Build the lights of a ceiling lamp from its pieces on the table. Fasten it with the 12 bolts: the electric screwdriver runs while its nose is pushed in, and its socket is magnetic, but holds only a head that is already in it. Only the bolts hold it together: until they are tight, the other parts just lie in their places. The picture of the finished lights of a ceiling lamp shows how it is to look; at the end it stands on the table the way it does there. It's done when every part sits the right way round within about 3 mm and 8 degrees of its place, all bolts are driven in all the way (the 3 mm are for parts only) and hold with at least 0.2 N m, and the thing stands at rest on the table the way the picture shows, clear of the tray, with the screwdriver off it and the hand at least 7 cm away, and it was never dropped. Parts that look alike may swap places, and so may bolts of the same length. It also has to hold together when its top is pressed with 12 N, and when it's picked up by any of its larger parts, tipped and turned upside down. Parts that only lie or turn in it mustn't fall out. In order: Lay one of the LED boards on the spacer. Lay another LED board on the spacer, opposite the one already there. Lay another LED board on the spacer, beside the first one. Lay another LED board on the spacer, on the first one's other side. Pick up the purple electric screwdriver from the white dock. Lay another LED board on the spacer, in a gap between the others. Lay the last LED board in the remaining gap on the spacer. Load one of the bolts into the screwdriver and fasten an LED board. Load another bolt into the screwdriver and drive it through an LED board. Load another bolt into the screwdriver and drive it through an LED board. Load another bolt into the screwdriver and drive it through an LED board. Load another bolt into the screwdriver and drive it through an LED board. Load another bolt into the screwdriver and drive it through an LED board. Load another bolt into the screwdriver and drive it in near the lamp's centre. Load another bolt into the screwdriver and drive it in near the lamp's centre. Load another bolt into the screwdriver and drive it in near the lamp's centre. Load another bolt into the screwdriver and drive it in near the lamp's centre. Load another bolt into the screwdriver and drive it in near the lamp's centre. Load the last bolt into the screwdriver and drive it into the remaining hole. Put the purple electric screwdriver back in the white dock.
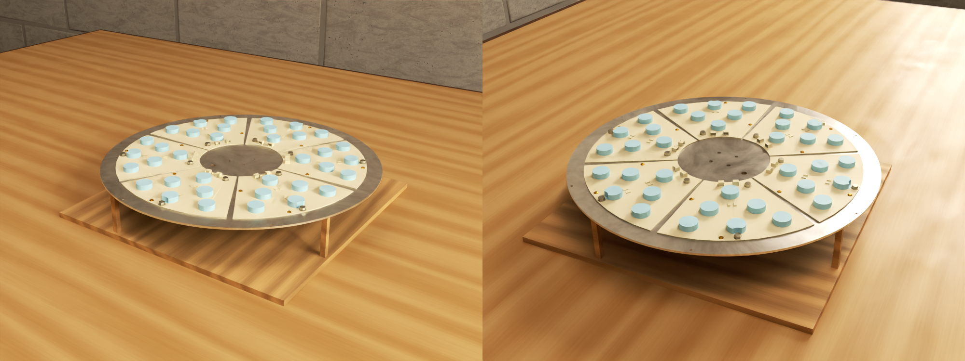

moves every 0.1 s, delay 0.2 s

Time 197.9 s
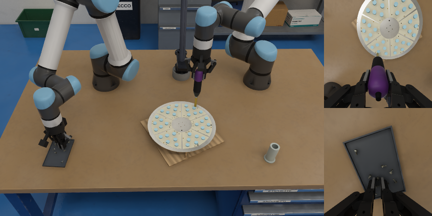C545 R394751445499600500406499535010 L544697499499600500401499511035

hold
L500504500
hold
hold
hold
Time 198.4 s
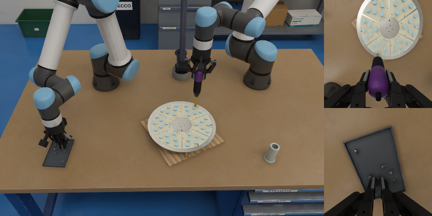C545 R394751445499600500406499535010 L544697499499600500401500511035

hold
L501504501
hold
hold
L500504500
